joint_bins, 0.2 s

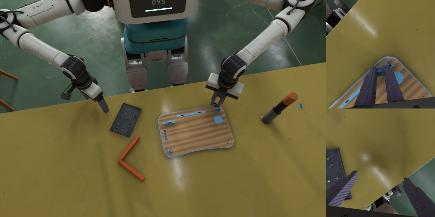R joints 73 77 -83 128 -99 84 98, 338 -316 49, 0 1 -100, -72 -69 -1, 106. L joints 103 46 -114 110 -87 73 27, 429 208 61, 0 0 -100, 57 82 1, 18. Torso joints 298. Base. Camera 806 -93 871, -43 7 -90, 16 99 0

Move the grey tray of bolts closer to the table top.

129 112 129 120 127 133 126 211 130 143 126 137 125 129 132 28 128 128 128 128
